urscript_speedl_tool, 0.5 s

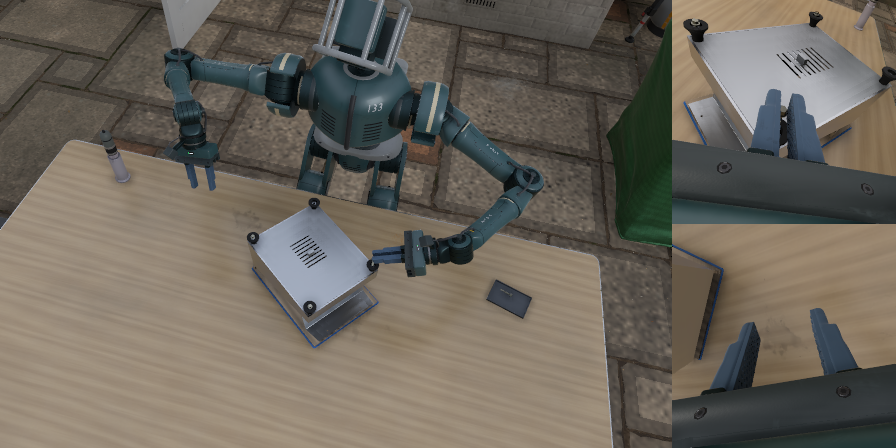R -306 1126 929, 10 93 -36, -94 21 27, 46. L 170 1123 708, -95 30 5, 5 -2 100, 8. Base. Camera 1332, 5 81 58, 100 -6 0

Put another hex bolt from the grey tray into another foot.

speedl(in_tool([0.000, 0.000, 0.000, 0.00, 0.00, 0.00]), a=5) # right
rq_move(149) # right
speedl(in_tool([-0.010, -0.001, 0.002, 0.00, -0.03, 0.01]), a=5) # left
rq_move(255) # left
set_base([0.000, 0.000, 0.000])
